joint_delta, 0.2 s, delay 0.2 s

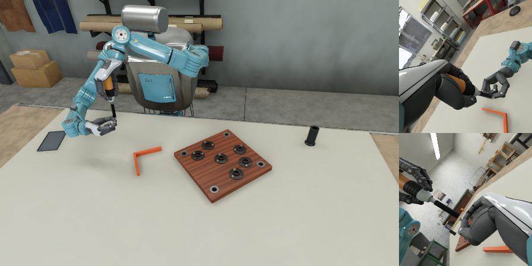R joints 68 22 -44 64 141 -62 9, 596 -24 957, -56 81 16, 82 57 0, 0, tips 18 40 105, 19 54 108, 7 44 64. L joints 119 8 -67 79 65 -92 44, 603 -20 1078, 9 4 -100, -93 37 -7, 21, tips 15 -23 124, 24 -61 125, 7 -56 125. Torso joints 161. Base. Camera 1351 481 1550, -76 -16 -63, -18 98 -3

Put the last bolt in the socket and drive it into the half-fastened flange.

R500500500501500500500500t500504497i500498499m500500500 L498502501510500496507485t500490498i499506498m500504498
